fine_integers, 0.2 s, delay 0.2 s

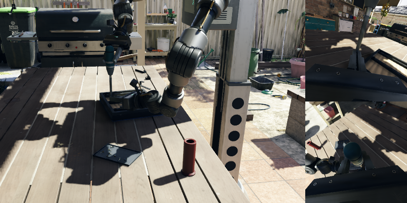R 506 197 283, 33 69 -64, 90 -43 1, 36. L 498 202 109, 81 -57 -12, -57 -82 0, 2. Base. Camera 453 1438 543, -10 -93 -34, -99 10 2
50610,19697,28287,-21103,-13363,-9939,3595,49790,20169,10939,19933,-6299,17690,240,0,0,0

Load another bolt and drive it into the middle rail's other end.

50644,19618,28055,-21135,-13367,-9918,39,49830,20015,11083,18946,-5939,18564,484,1,2,-1
